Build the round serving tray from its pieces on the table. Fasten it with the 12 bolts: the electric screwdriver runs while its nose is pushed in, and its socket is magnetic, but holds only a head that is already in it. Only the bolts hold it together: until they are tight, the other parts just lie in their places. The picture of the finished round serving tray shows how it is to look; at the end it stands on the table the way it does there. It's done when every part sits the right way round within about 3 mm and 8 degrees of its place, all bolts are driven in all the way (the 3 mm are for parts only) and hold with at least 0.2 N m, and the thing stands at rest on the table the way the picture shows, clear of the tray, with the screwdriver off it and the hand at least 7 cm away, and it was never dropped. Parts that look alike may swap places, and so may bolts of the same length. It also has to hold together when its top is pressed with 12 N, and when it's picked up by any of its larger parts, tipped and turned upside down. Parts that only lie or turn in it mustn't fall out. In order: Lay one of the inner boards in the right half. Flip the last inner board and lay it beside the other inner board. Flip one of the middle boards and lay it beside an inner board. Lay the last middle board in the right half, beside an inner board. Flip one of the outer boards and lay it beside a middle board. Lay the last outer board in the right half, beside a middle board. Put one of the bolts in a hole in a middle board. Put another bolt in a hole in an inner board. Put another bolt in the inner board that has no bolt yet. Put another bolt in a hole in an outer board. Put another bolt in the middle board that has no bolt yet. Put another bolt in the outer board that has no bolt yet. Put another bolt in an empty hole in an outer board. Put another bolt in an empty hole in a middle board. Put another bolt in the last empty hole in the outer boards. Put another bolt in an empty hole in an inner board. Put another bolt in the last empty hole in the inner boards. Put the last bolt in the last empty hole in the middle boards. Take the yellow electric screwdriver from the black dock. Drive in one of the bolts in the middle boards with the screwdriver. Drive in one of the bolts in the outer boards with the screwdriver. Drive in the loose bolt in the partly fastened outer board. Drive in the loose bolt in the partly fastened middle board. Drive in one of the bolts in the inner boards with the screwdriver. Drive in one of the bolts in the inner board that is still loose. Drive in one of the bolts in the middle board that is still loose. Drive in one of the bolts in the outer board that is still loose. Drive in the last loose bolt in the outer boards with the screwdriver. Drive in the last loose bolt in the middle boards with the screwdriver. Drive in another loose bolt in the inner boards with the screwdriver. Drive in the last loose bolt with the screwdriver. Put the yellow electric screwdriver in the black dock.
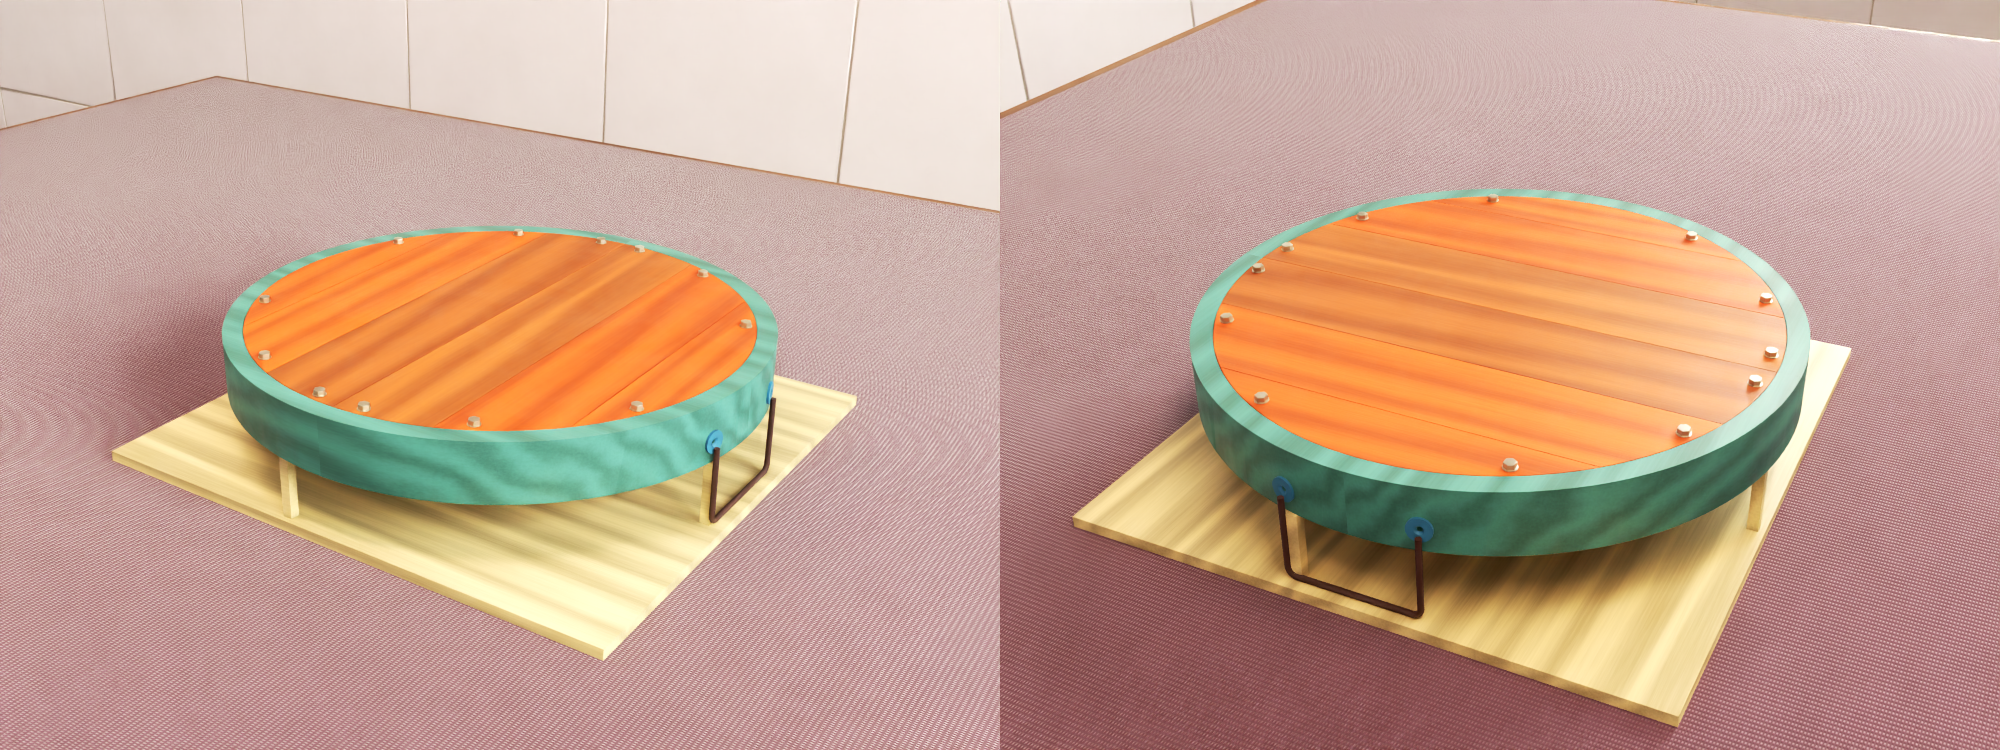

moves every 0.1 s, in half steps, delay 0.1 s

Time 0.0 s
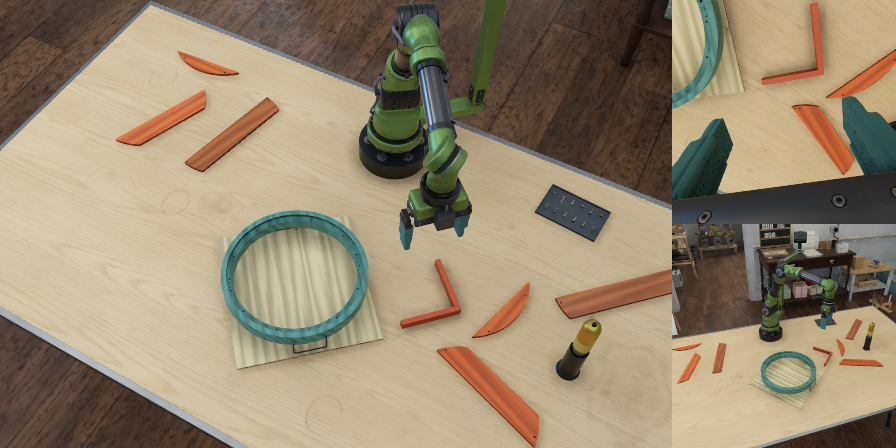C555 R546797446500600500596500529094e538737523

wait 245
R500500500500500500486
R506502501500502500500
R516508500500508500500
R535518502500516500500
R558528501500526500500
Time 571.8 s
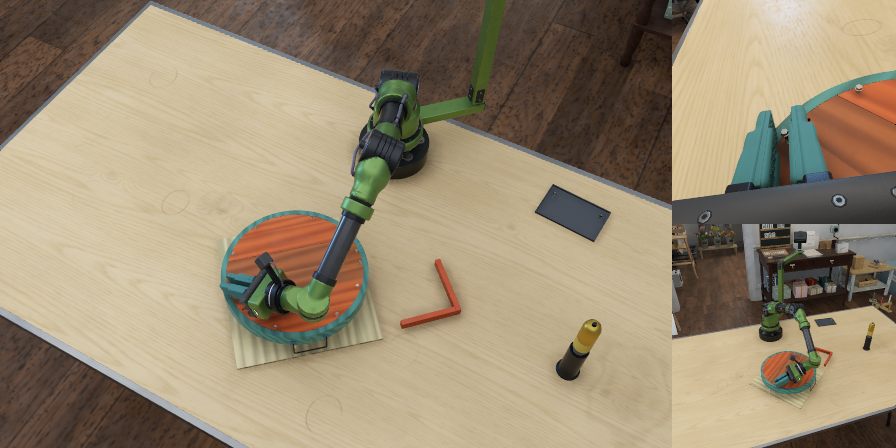C555 R445841445420542542547500588021e523779481

hold
hold
hold
R502490500
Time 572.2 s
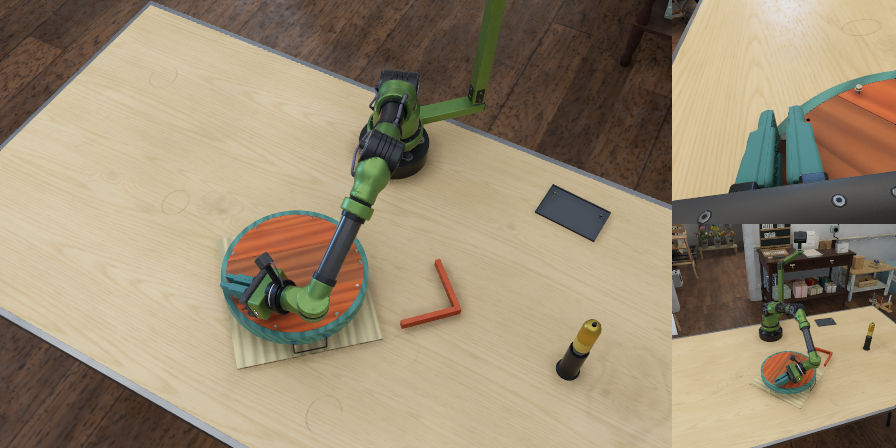C555 R445841445420542542547500588011e523779481

R508478498
R524476498496502499500
R543482500494504499500
R568486503489504498500
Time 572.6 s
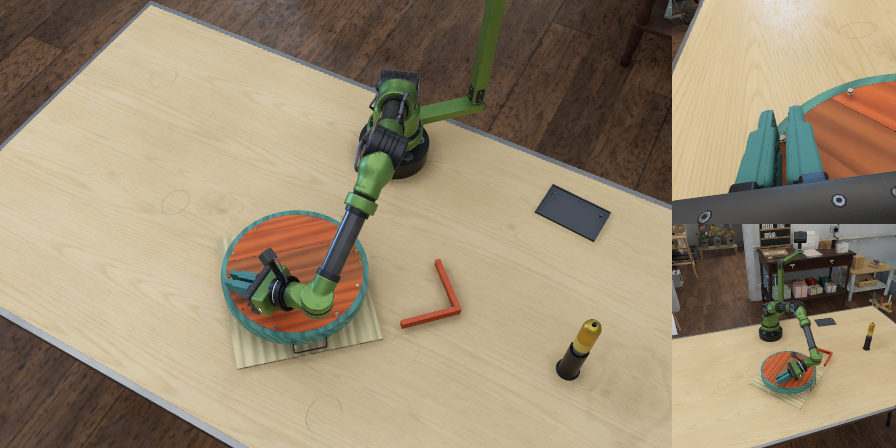C555 R449837445420543542548502588011e524777482

R590488506485506499500
R603492509483508498500
R606498512483510498500
R606500516481510498500
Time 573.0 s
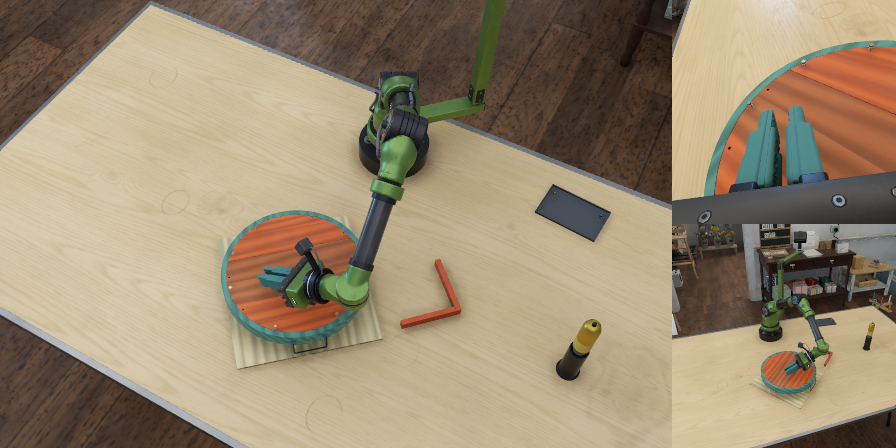C555 R468835447423549541552511585011e533769486

R607500518481510498500e535462529
R608500522481510496500
R606500523481512496500
R604498525481514496500
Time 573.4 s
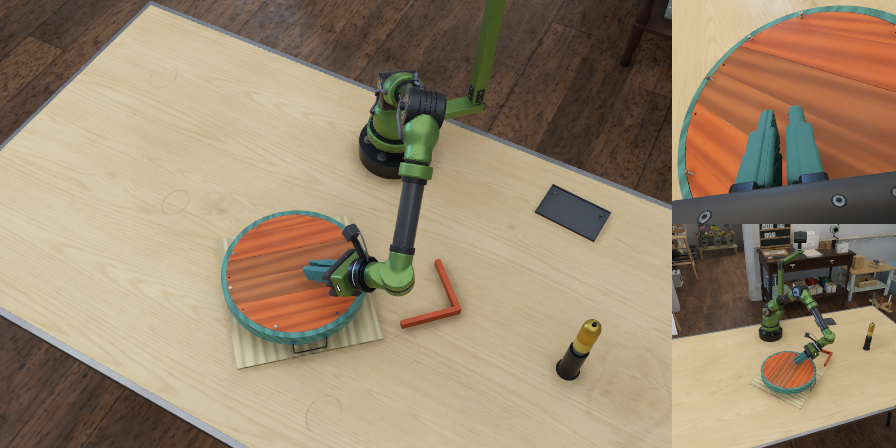C555 R491835451426556538557521579011e542761492

R603498529479514497500
R604500531478514495500
R602504532478516495500
R604508531478518495500
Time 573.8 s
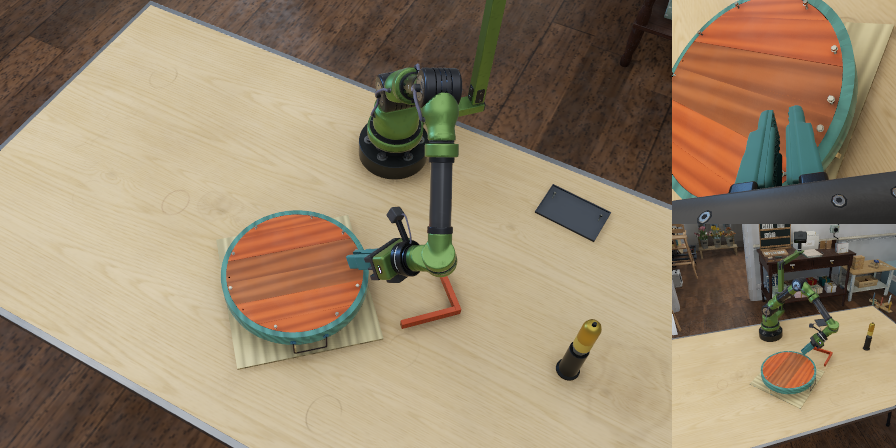C555 R513835457432564536566531569011e548754499

R604508531476520495500
R604510531476520493500
R601514530476522493500
R601514528476524493500
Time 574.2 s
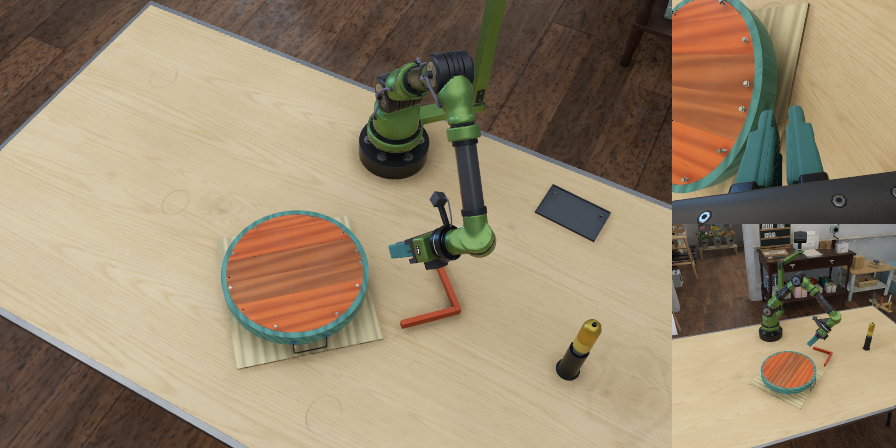C555 R538837465441574533577540550011e555749507

R601512528476524493500
R603512527478524493500
R603514527477524491500
R605514527475524491500
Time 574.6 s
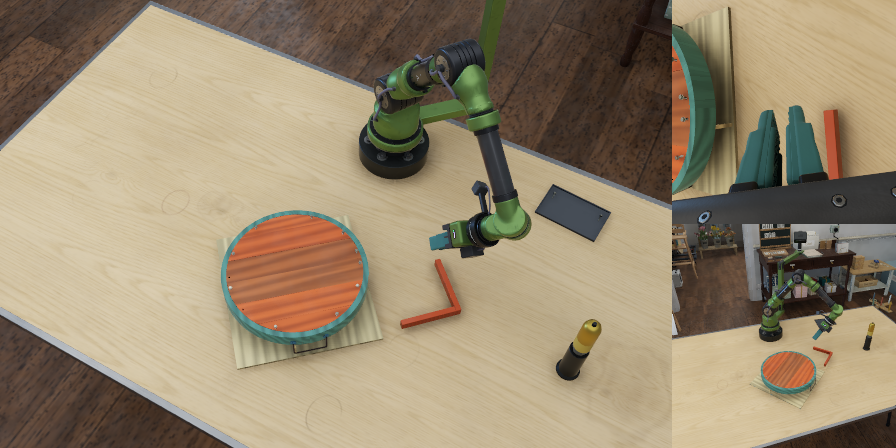C555 R557840470449581530585543531011e558748510

R605512529476524493500
R603512529478524493500
R602514532477524491500
R599516538479526490500
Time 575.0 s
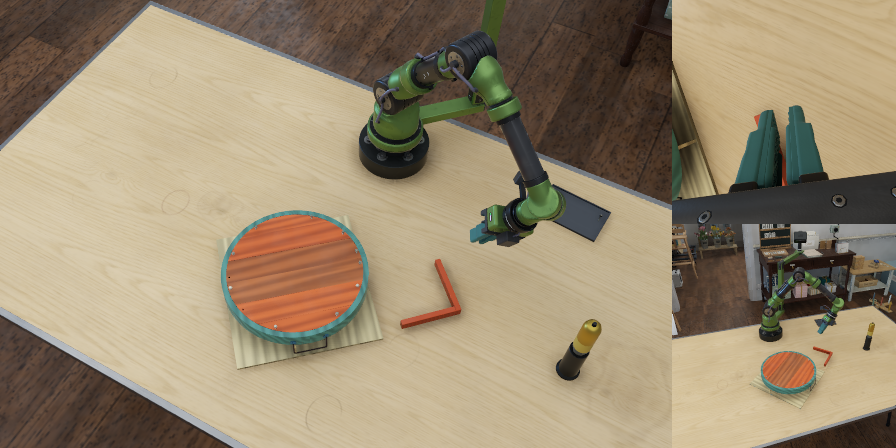C555 R579843477458588523591541508011e564748514

R598514543481526490500
R595512548483526490500
R592512552483526490500
R585512558483528488500
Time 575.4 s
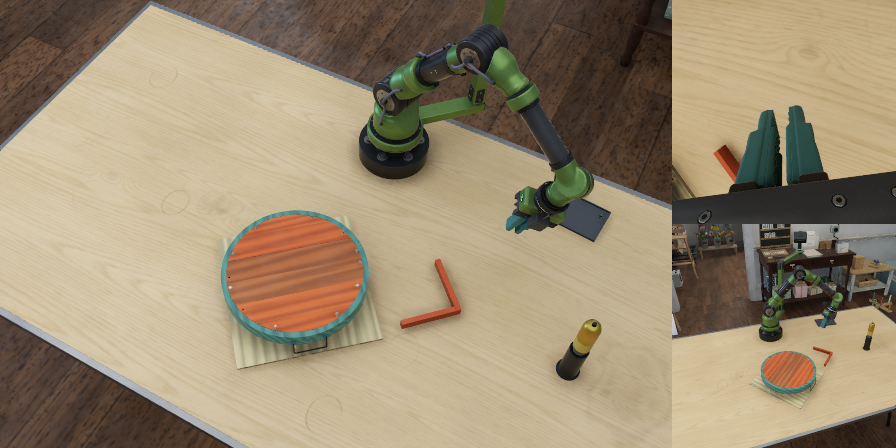C555 R600846487468593518593534485011e569748518

R581512563485528487500
R576510571485526489500
R573510575487526489500
R567510577487526489500
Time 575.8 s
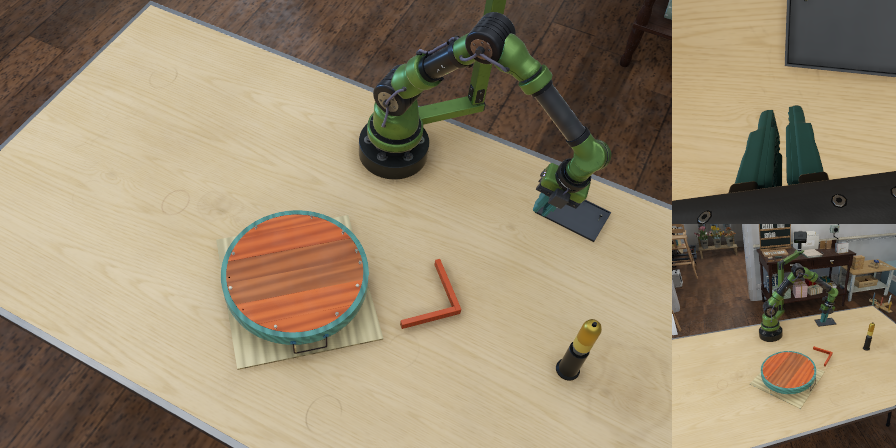C555 R617848501479597512590524464011e574747525

R556510573489524488500
R540508556492516492500
R527504535495510495500
R514500517497506497500
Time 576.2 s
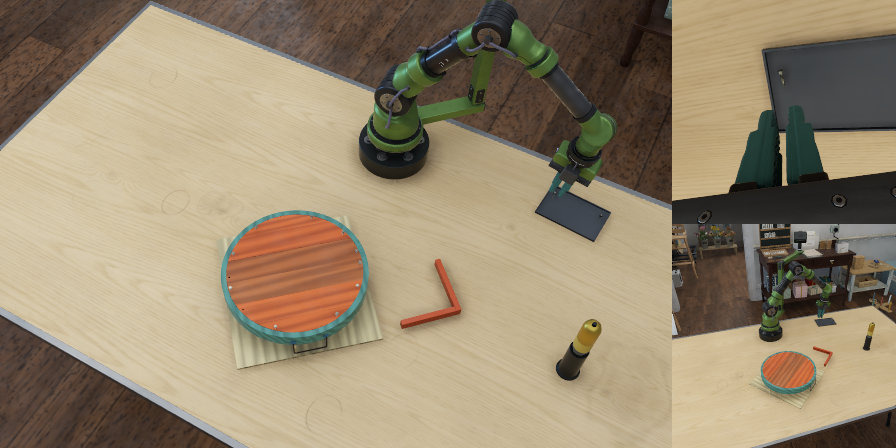C555 R628850515487599507585514449011e577747533

hold
hold
hold
hold
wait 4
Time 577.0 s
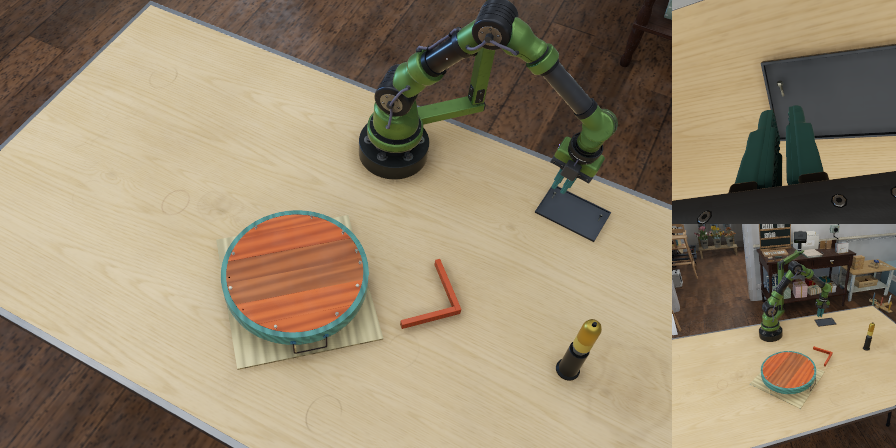C555 R629850516488599507584513448011e577746534

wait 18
R500502502
R502512508
R503524514
R505536521e517514492
R506544527
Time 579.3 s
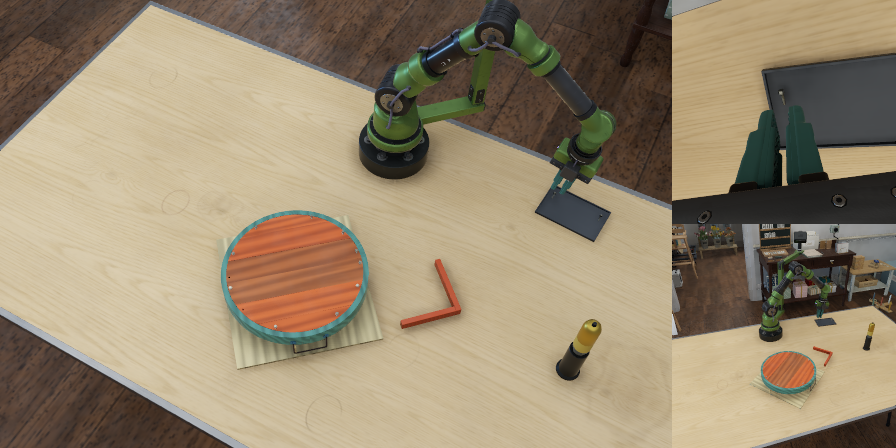C555 R629853518488599507584514448011e578747534

R503540520
R501530512
R501518504
R500512500
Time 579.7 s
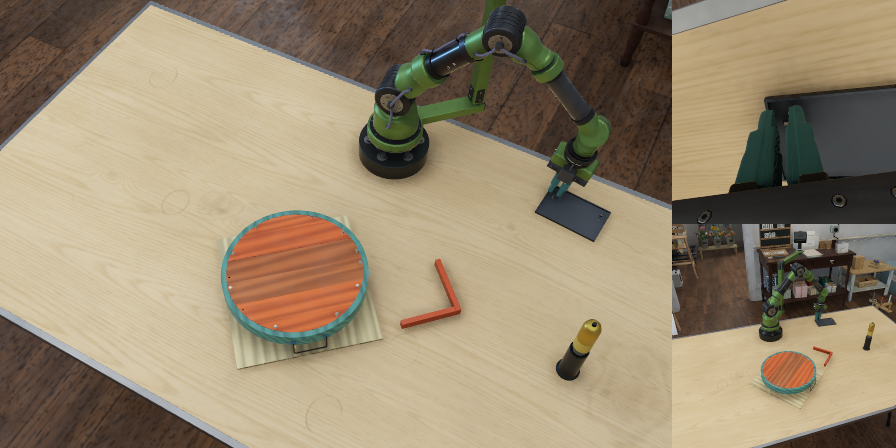C555 R630861522488599507584514448011e582750533

R500508498
R500506498
hold
R500502500500500500489
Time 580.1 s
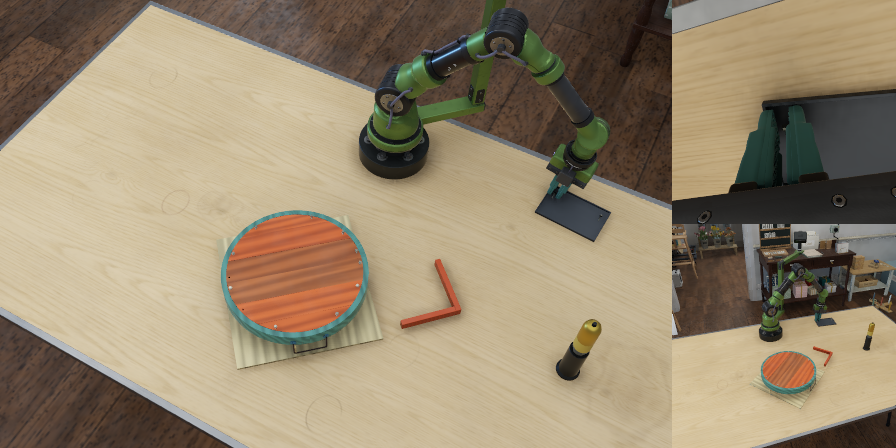C555 R630862521488599507584514448011e583751533

hold
hold
R502502500500500500500
hold
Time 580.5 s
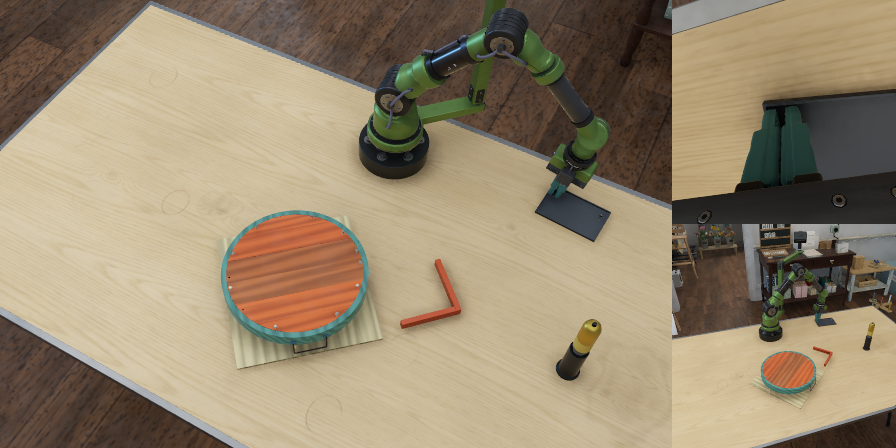C555 R630862522488599507584514448006e583751533

hold
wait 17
R500492500
R498480499
R491474486500494502500
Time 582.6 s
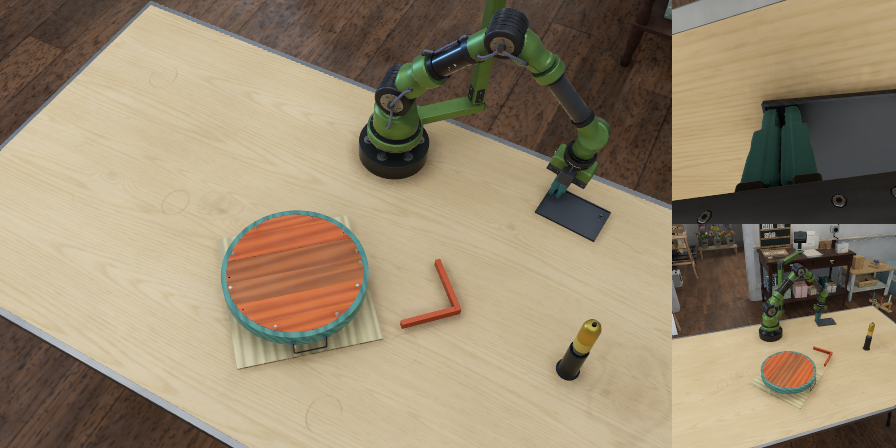C555 R630861521488599507584514448006e582750533

R480476468501488506500
R466480444502480510500
R450484425503472512500
R436486418505466513500
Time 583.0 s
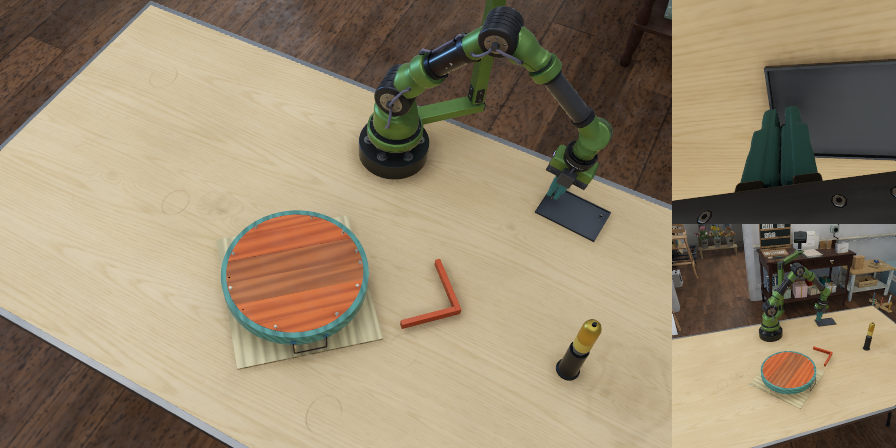C555 R626857515484598506588517456006e579749531

R428484420508464515500
R423484424508464517500
R418486429508464517500
R413484436510462516500
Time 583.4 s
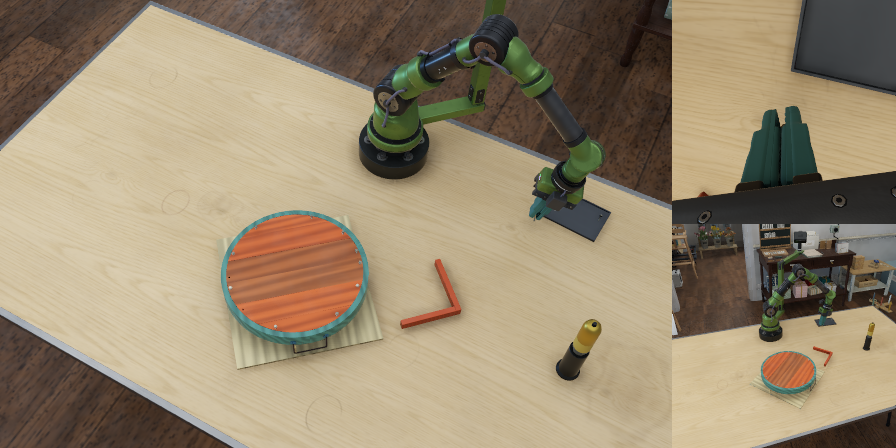C555 R611853498472596506594528480006e575749524

R410482441512462518500
R407480444512464518500
R403480447514464517500
R402480451516464517500
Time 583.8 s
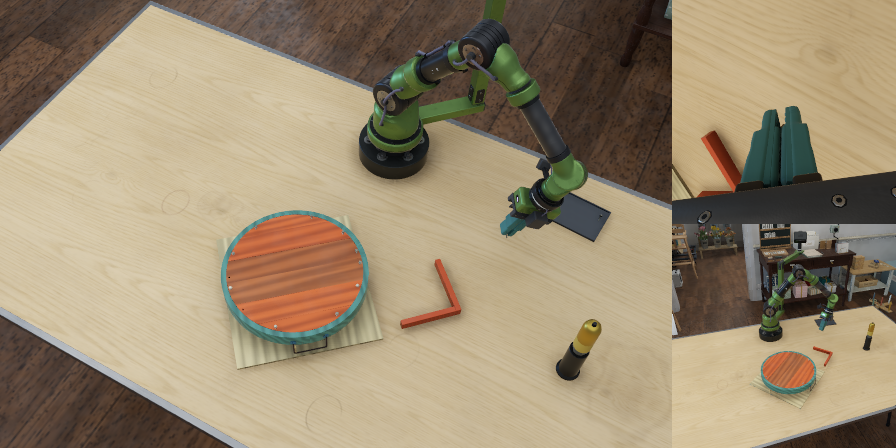C555 R589849483458591504590541512006e568747520

R402478457517464519500
R401478462519464518500
R399478462521466518500
R397478462521466518500
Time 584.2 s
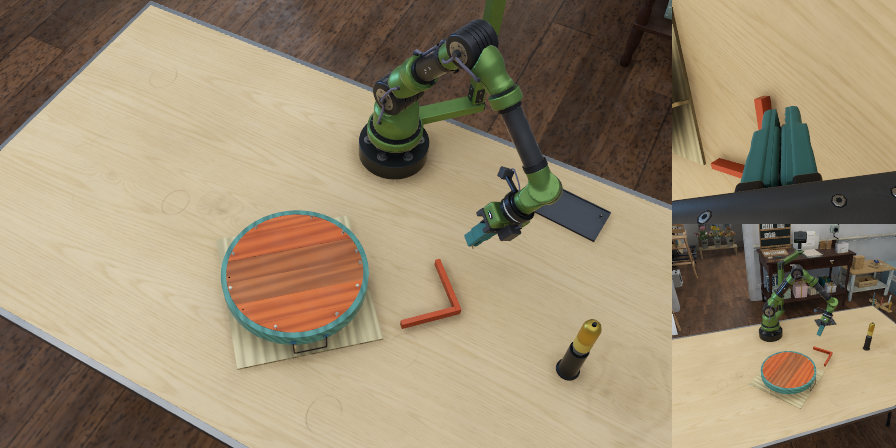C555 R568845474446584503578548540006e562745518

R394478461523466519500
R394480461523468519500
R395480463523468519500
R397480464524468517500
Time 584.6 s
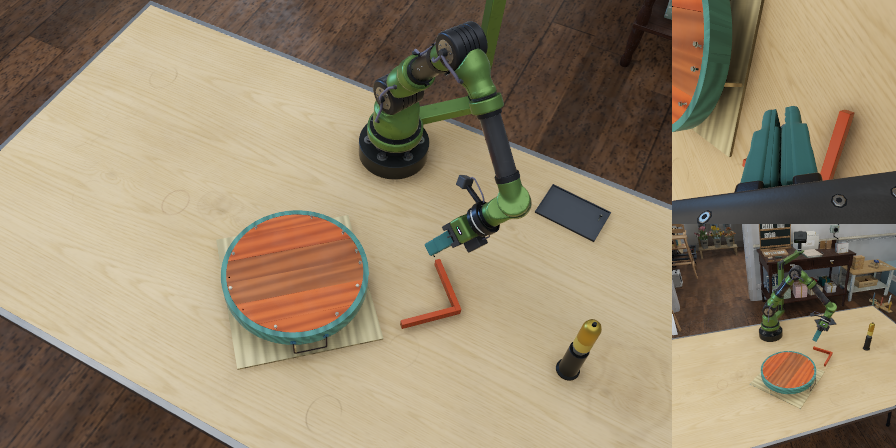C555 R548841466436577502561549562006e558744516

R396480467524470517500
R393484472525472519500
R390488476525474519500
R388490477524476517500
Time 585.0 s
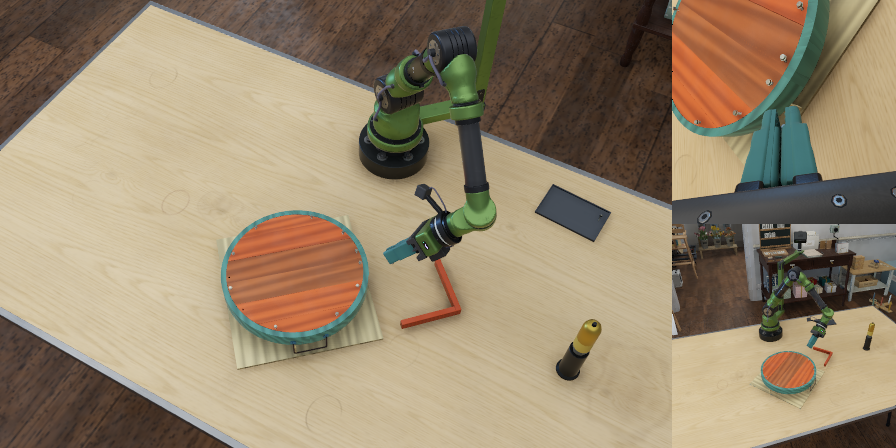C555 R523836459425567500536541584006e553745513

R388492479524478517500
R391496482524480517500
R393500482524480515500
R394500484524480515500
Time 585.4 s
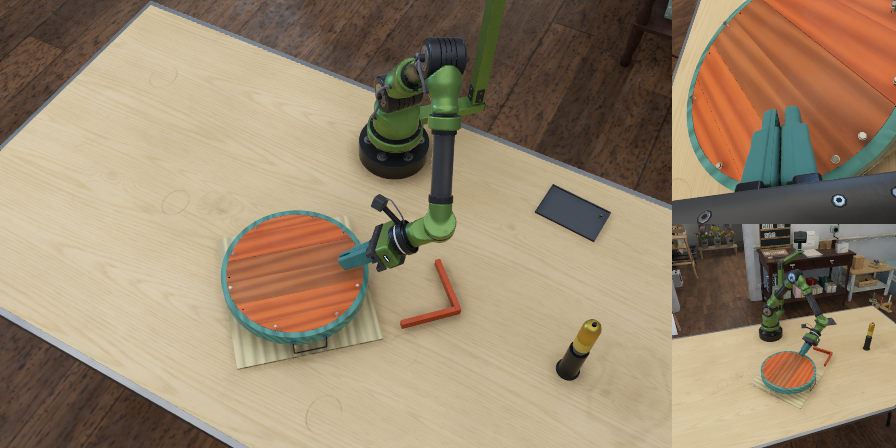C555 R499835454418557499518527594006e549747508

R392500486524482515500
R393502492524484515500
R396502495524486513500
R411502498519488512500
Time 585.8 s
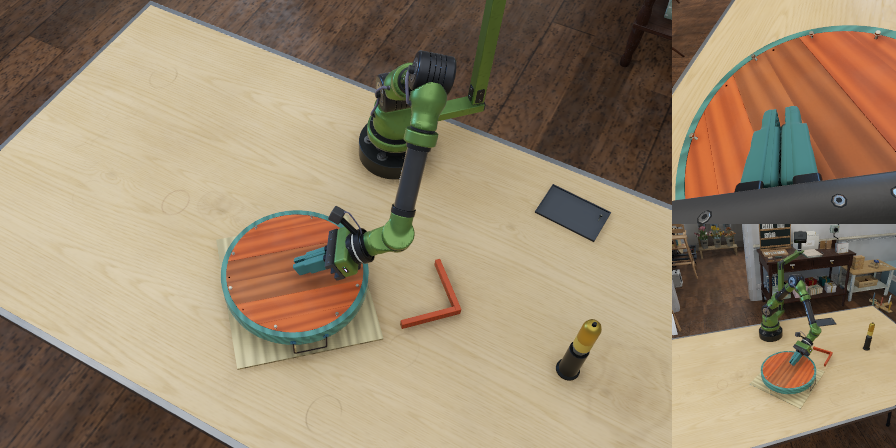C555 R479835452413549498505513599006e545750503

R428502498514490509500
R454502498510492506500
R477500499505496503500
R492500500
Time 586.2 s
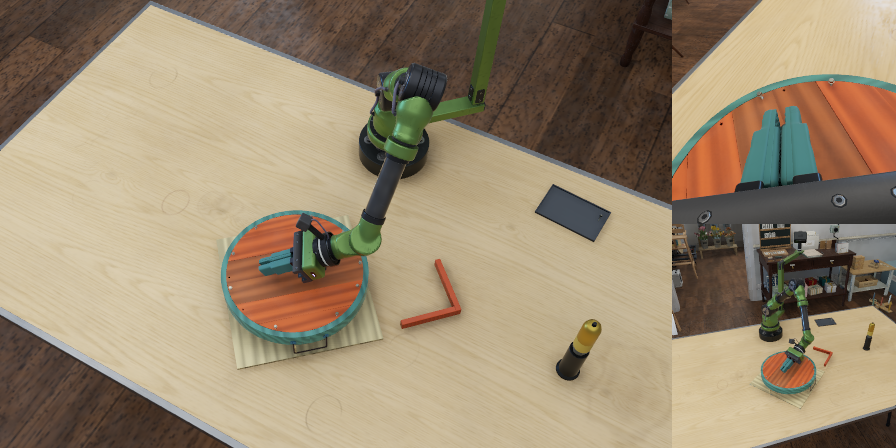C555 R463836451410543497497500600006e541754498

R496500499
R498500500
hold
hold
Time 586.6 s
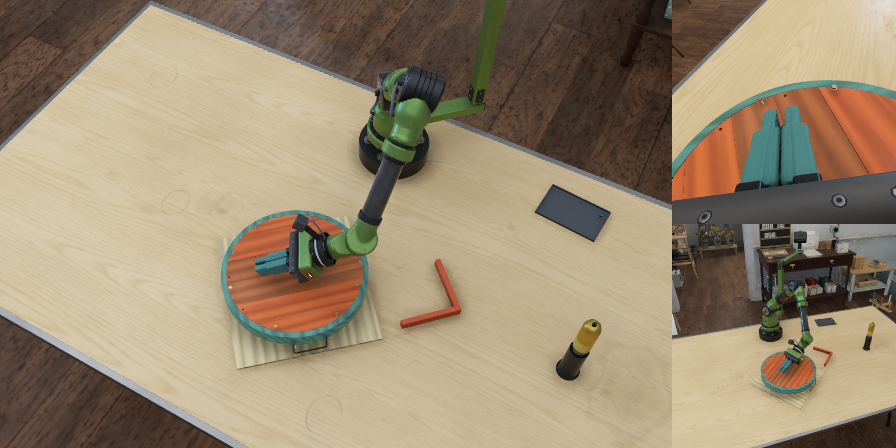C555 R462836451410543497497500600006e540754498

hold
R500500500
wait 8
R496500499
R485502499
R469504499
R451506499e471510488
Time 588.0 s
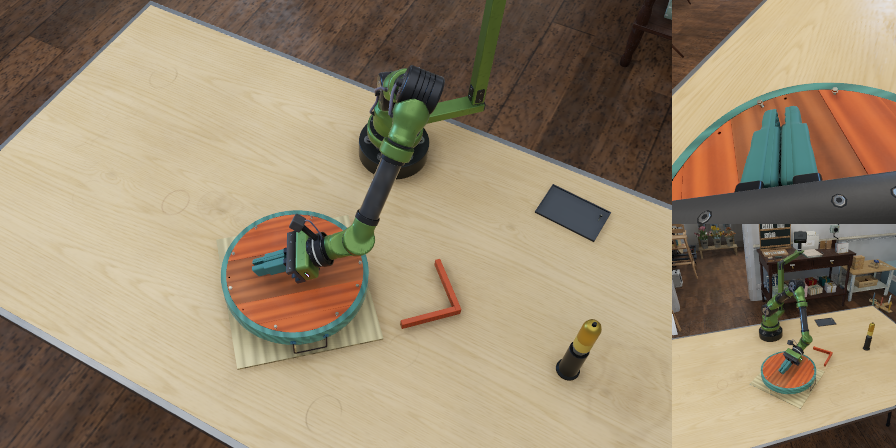C555 R458836451410543497497500600006e539754497

R440508498
R440508500
R451508501
R469512501
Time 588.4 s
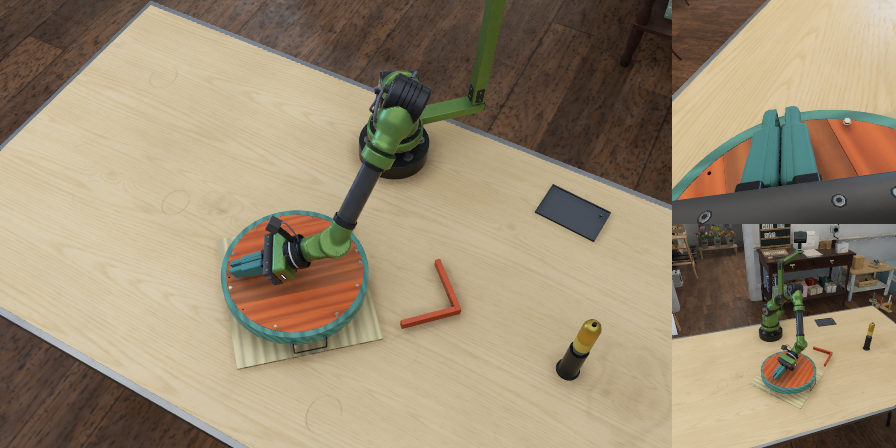C555 R447837451410543497497500600006e534757495

R486514501
R496510499
R498506500
R500504500
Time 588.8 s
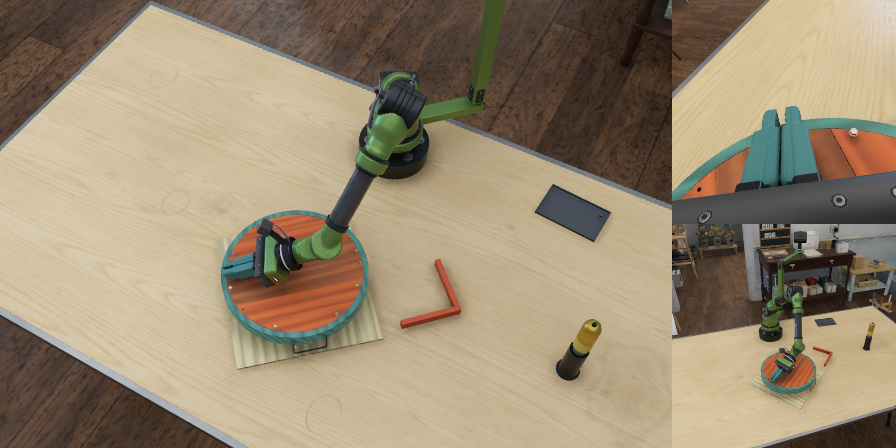C555 R444840451410543497497500600006e532759493

R500504500
R500502498
R498504499
hold
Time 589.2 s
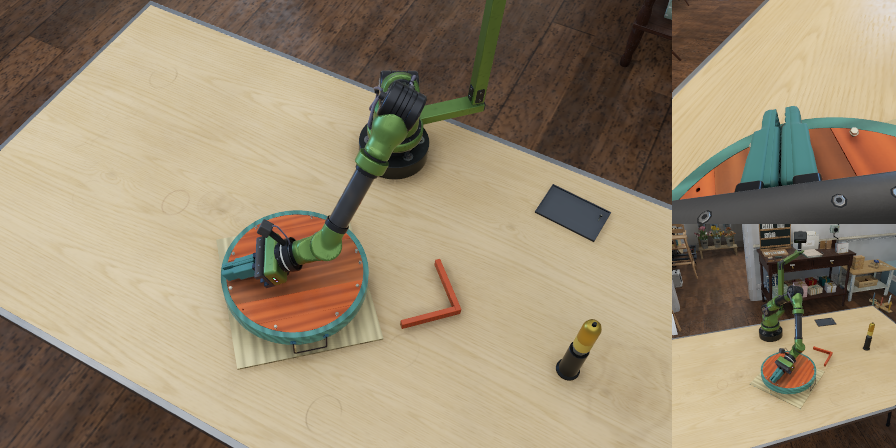C555 R444840451410542497497500600006e532759493

R500504500
hold
hold
hold
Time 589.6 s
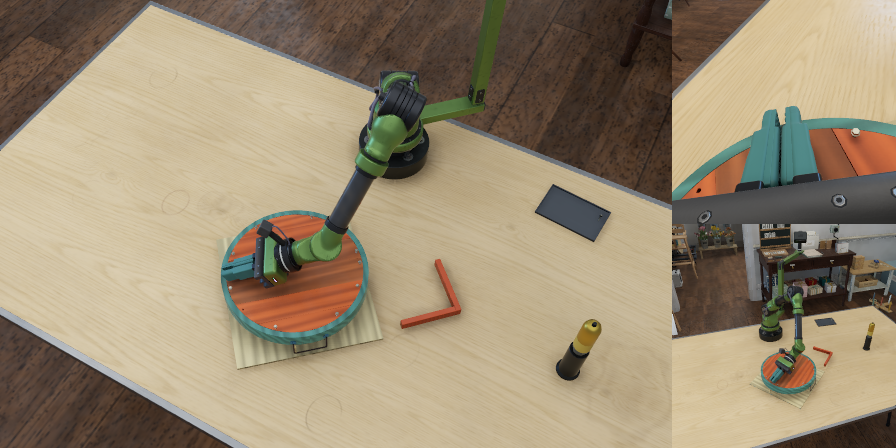C555 R444840451409542497497500600006e532759492

hold
hold
hold
hold
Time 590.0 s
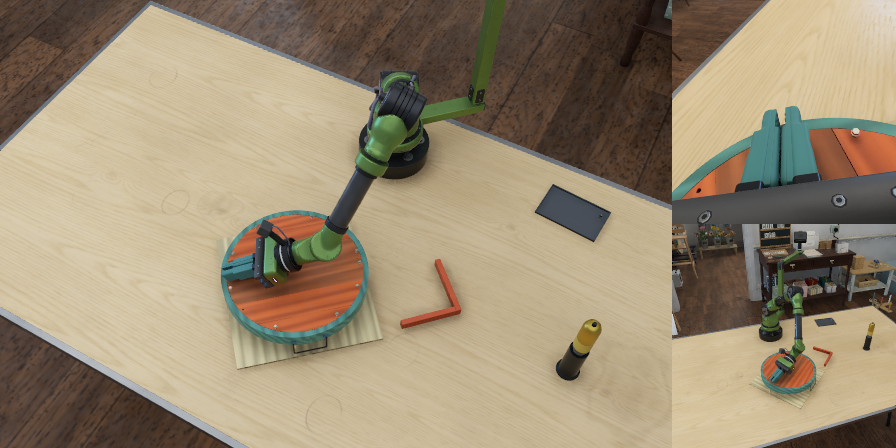C555 R444840451409542497497500600006e532759492

hold
hold
hold
hold
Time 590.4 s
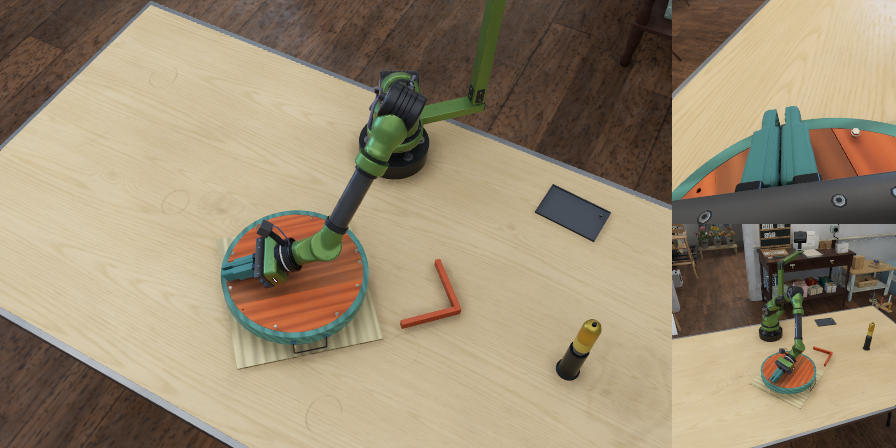C555 R444840451409542497497500600006e532759492

hold
hold
hold
R500502500
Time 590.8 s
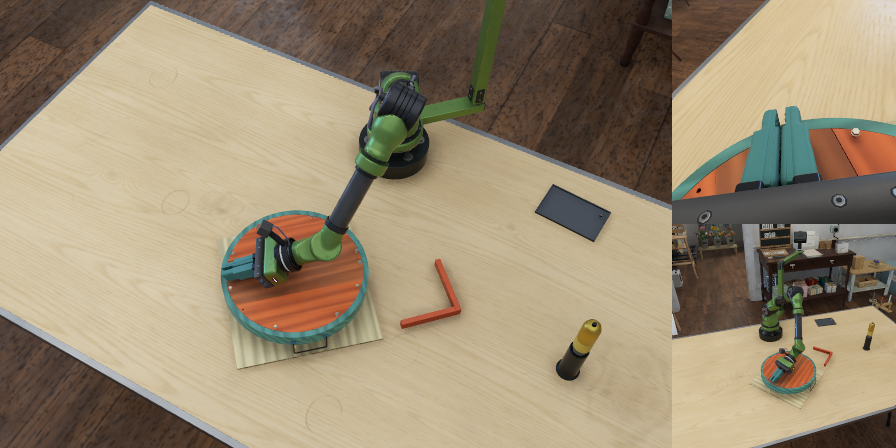C555 R444840451409542497497500600006e532759492

R500500500500500500500
R501498498
hold
R501500498
